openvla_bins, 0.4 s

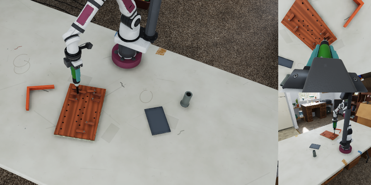R -292 -77 1339, -11 57 82, -60 -70 40, 34. Camera 1255, 11 -57 -82

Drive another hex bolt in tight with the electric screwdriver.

127 127 129 128 128 128 1
